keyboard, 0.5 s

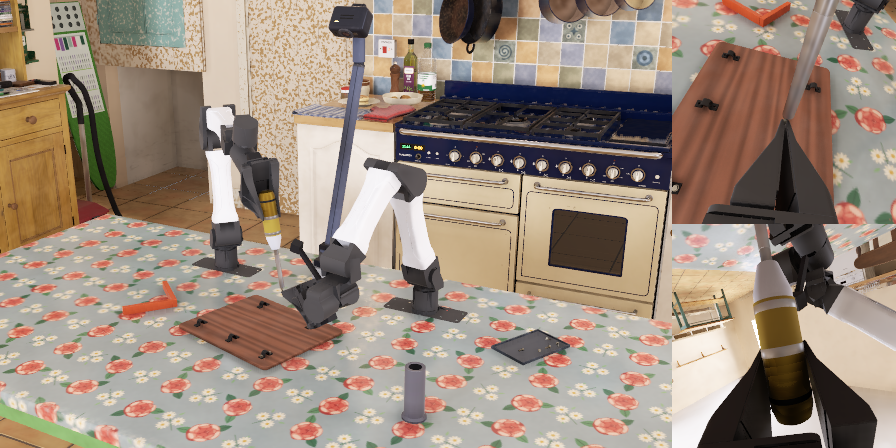R -151 557 1729, 41 35 -84, 91 -9 40, 36. L -118 735 1702, -65 50 58, 66 -1 75, 1. Camera 1600, 0 32 95, 100 1 0

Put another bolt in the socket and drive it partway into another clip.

R> x10 L> d1 f4 s1 k1 l1 x1
